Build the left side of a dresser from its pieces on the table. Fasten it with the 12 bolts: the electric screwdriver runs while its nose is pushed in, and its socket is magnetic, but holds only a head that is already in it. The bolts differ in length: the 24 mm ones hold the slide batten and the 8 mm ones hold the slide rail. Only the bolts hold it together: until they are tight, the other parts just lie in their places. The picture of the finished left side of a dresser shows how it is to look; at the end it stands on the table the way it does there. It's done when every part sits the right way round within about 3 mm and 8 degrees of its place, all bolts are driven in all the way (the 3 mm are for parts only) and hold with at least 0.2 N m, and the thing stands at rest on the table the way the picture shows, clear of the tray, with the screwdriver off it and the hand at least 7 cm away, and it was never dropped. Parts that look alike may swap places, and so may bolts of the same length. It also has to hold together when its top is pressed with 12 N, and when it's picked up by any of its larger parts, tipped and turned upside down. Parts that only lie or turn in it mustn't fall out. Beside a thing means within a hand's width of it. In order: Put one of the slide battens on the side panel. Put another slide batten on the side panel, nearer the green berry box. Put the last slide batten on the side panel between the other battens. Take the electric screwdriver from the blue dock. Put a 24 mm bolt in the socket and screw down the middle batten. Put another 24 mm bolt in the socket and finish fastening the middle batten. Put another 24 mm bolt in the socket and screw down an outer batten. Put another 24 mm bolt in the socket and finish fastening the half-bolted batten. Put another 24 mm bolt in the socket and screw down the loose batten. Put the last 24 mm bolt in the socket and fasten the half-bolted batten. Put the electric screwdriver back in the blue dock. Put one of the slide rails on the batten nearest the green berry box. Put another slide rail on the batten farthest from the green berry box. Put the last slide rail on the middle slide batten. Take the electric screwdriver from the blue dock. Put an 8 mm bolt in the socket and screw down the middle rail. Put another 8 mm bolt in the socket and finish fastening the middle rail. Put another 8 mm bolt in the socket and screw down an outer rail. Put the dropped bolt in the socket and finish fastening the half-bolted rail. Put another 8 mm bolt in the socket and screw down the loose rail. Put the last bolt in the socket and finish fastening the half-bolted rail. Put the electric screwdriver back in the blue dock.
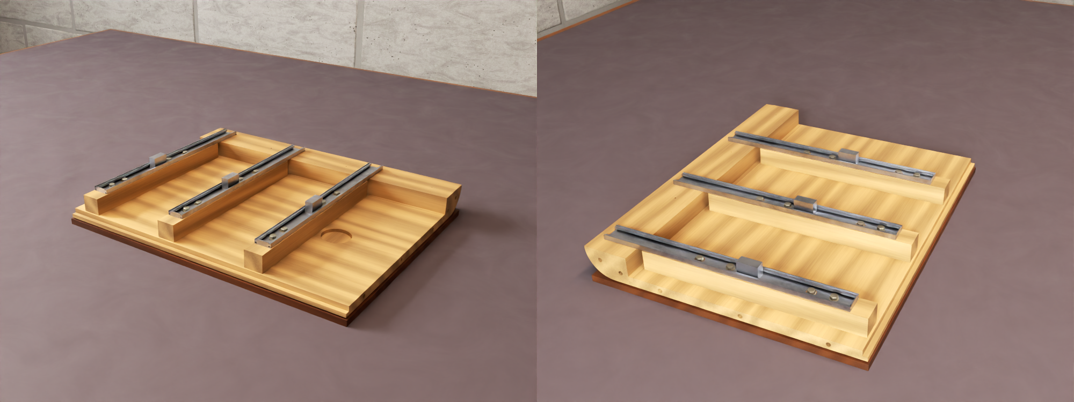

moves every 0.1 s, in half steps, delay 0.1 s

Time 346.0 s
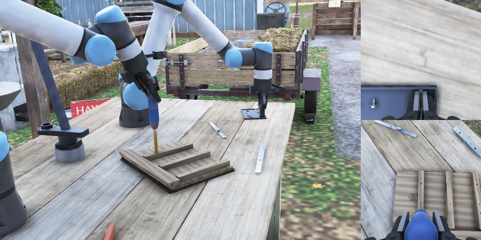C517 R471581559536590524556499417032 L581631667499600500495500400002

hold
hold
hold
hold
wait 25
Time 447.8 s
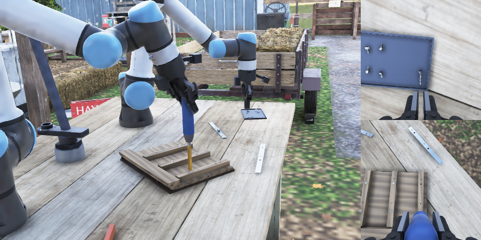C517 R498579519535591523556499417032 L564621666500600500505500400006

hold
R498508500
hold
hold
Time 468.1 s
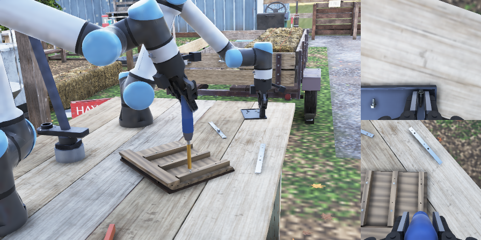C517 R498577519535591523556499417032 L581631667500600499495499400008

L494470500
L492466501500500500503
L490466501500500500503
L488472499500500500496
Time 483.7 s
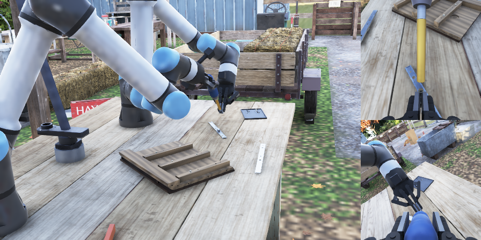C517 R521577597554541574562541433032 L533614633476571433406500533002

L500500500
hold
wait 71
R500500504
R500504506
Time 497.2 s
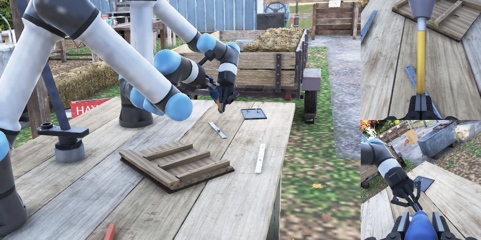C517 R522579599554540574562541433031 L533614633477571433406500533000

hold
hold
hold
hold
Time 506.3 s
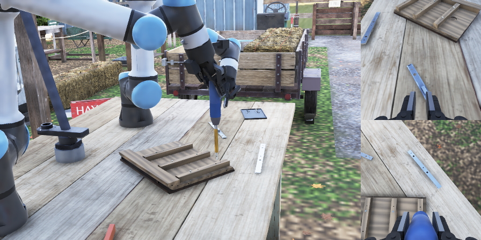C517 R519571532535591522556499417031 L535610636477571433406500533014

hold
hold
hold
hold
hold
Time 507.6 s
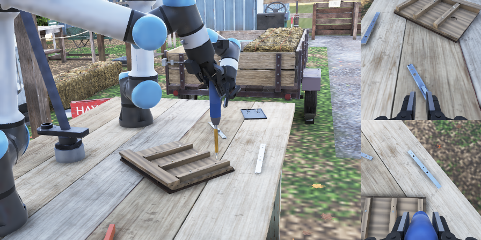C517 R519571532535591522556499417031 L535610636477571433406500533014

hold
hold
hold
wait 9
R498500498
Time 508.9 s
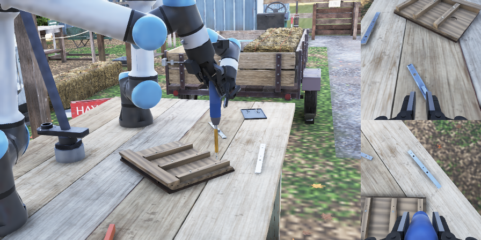C517 R519571532535591522556499417031 L535610636477571433406500533014

R494504496
R494508496
R498510498
R500510500
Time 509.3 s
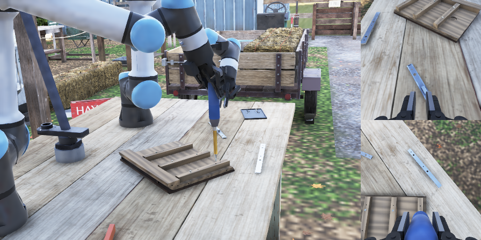C517 R518573532535591522556499417031 L535610636477571433406500533014

R500506500
R498504500
R498502500
R500502500
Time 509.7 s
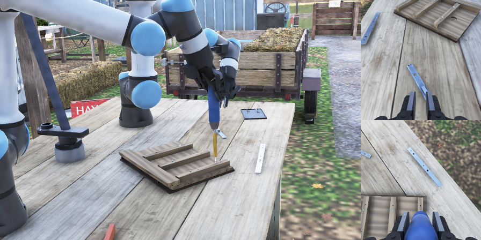C517 R518575532535591522556499417031 L535610636477571433406500533014

R500502500
R500502500
hold
hold
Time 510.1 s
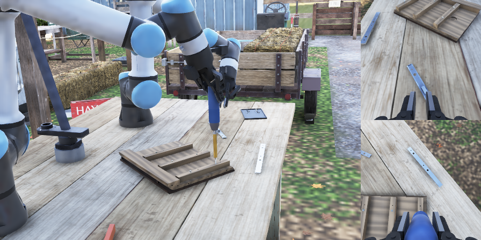C517 R518575532535591522556499417031 L535610636477571433406500533014

hold
hold
hold
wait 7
R500502500
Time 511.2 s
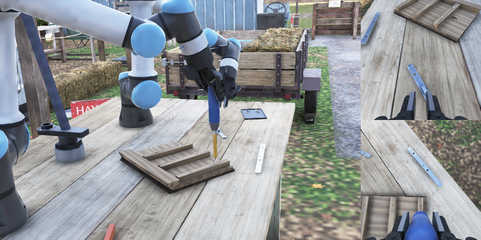C517 R518575532535591522556499417031 L535610636477571433406500533014

R500508500
R500510500
R500510498
R500508498
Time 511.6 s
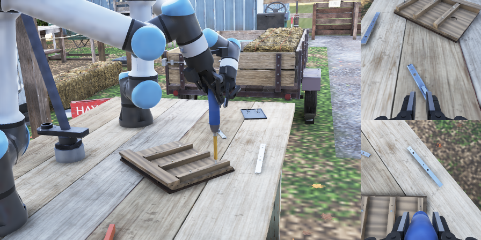C517 R518577532535591522556499417031 L535610636477571433406500533014

R500508500
R500506500
R498508500
R500510500
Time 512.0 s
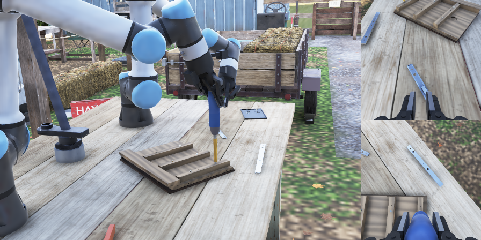C517 R518579532535591522556499417031 L535610636477571433406500533014

R500508500
hold
hold
R500508500
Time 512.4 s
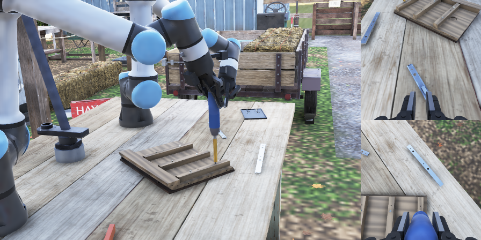C517 R518579532535591522556499417031 L535610636477571433406500533014

hold
hold
hold
hold
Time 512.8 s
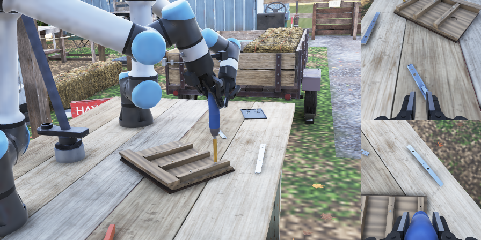C517 R518580532535591522556499417031 L535610636477571433406500533014

hold
hold
R500508500
hold
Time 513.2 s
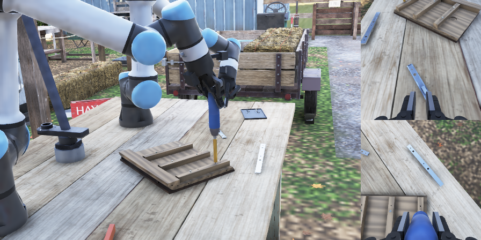C517 R518580532535591522556499417031 L535610636477571433406500533014

hold
hold
R500508500
hold
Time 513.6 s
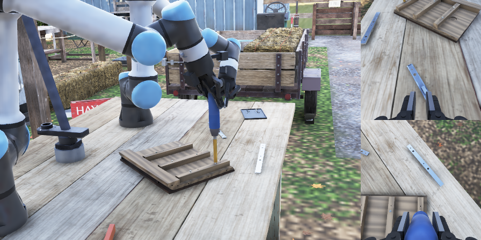C517 R518580532535591522556499417031 L535610636477571433406500533014

R500508500
hold
R500508500
hold
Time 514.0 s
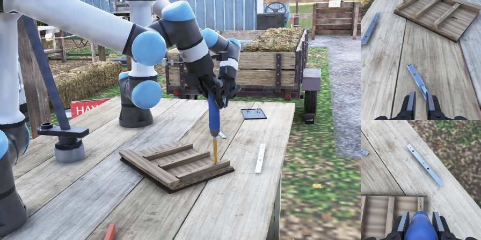C517 R518580532535591522556499417031 L535610636477571433406500533014

R500508500
hold
R500510500
hold
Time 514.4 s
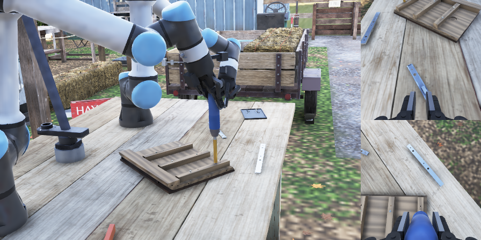C517 R518580532535591522556499417031 L535610636477571433406500533014

hold
hold
hold
hold
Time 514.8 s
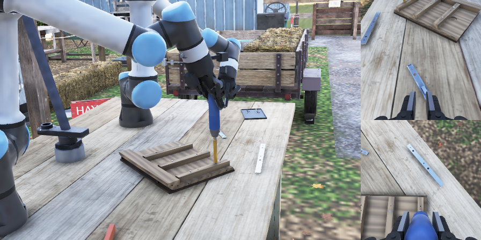C517 R518580532535591522556499417031 L535610636477571433406500533014

hold
hold
hold
hold
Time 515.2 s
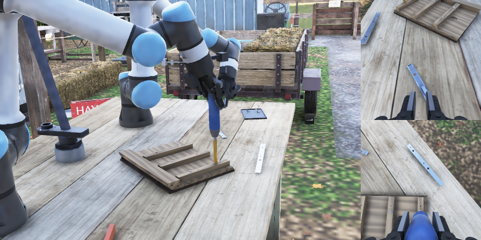C517 R518581532535591522556499417031 L535610636477571433406500533014

hold
hold
R500508500
hold
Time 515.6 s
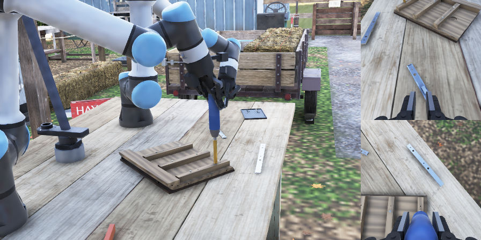C517 R518581532535591522556499417031 L535610636477571433406500533014

hold
R500508500
hold
hold
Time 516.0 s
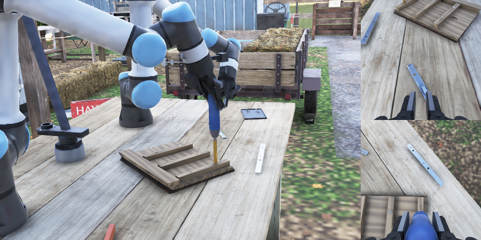C517 R518581532535591522556499417031 L535610636477571433406500533014

hold
R500508500
hold
hold
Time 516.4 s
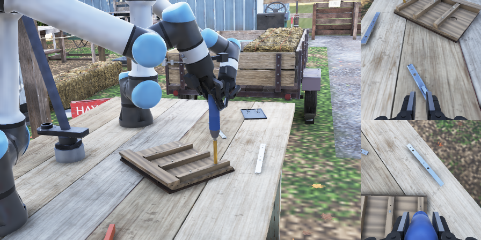C517 R518581532535591522556499417031 L535610636477571433406500533014

hold
R500508500
hold
hold
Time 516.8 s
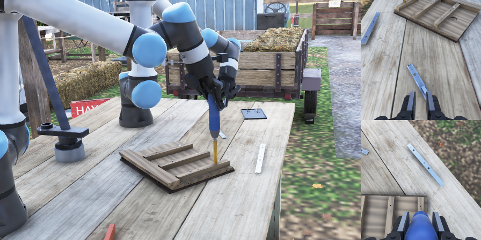C517 R518581532535591523557499418031 L535610636477571433406500533014

hold
R498508500
hold
hold
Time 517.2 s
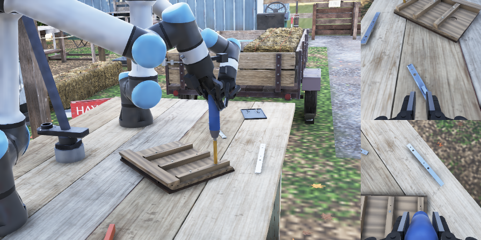C517 R518581532535591522556499417031 L535610636477571433406500533014

hold
hold
hold
hold
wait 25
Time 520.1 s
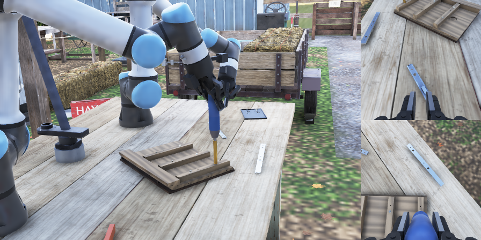C517 R518581532535591522556499417031 L535610636477571433406500533014

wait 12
R500506500
R500502500
R500492498
R498478494498502502500
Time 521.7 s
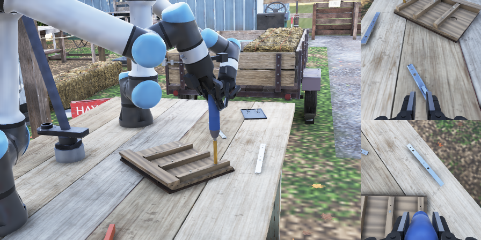C517 R518581532535591522556499417031 L535610636477571433406500533014

R493462480498506502500
R487450463500510500500
R484448441500514500500
R483448423500518500500
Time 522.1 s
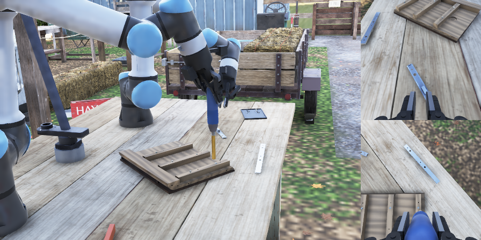C517 R516574527536591521552499415031 L535610636477571433406500533014

R480446413500522500500
R478446409498522500500
R477448405498524502500
R475452403498524502500
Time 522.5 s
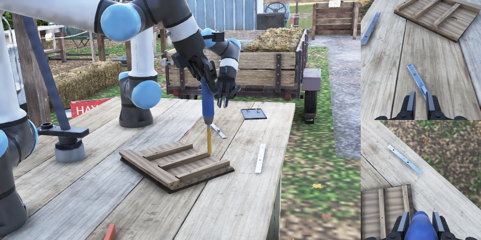C517 R512563509539591515539499408031 L535610636477570433406500533014

R473456402498524500500
R471456400500524500500
R471458398500526502500
R473462400498526502500
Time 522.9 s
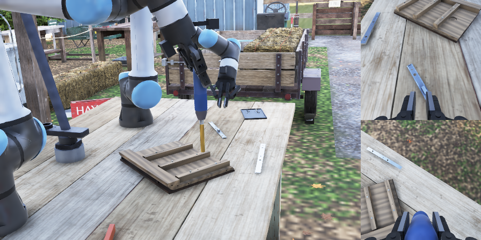C517 R506553488541591509522499402031 L535610636477570433406500533014

R473466398498526502500
R473466396498526500500
R473468396498526500500
R473474398498526500500
